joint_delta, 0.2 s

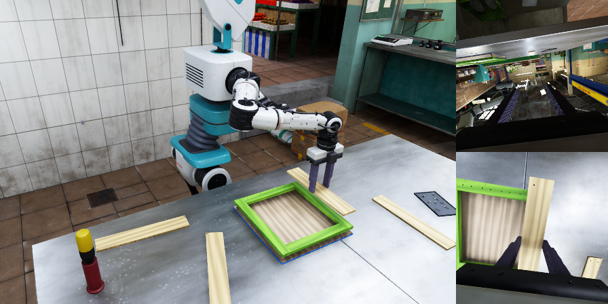R joints 89 130 -97 114 88 -82 -104, 147 -591 861, 1 1 -100, 100 -5 1, 56. L joints 75 22 -117 94 53 32 15, 390 -164 919, 0 -100 1, 100 0 0, 76. Torso joints 335. Base. Camera -679 -1300 1555, 46 75 -47, 86 -51 2

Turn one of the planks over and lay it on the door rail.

R498507465479487533477490 L499500500499500500499500
